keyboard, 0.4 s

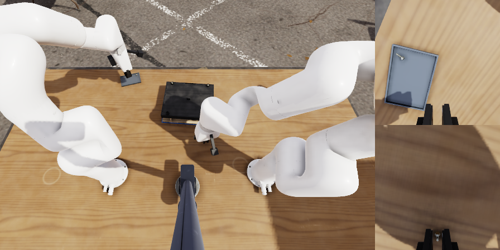R 82 734 304, 0 100 0, -97 1 -26, 10. L -317 682 656, 0 100 -1, 50 0 -86, 10. Head 0 63. Camera 788, 0 89 45, 100 0 0

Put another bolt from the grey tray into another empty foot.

R> f6 L> a32 f6 w26 q9 l1
